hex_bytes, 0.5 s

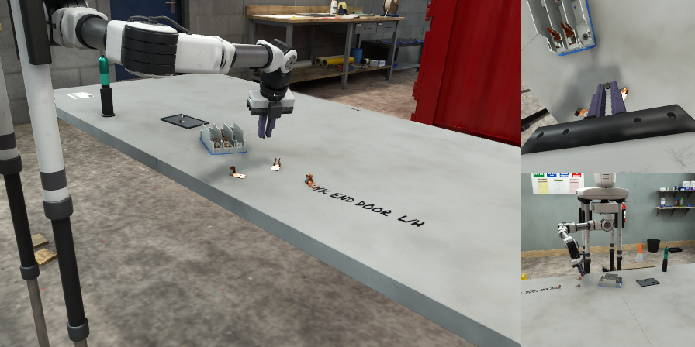R 26 358 1161, -11 94 33, 95 0 32, 11. Base. Camera 1210, 2 38 92, 100 -4 0

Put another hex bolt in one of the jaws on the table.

4D58C19A28BE9585ECFF3800800800
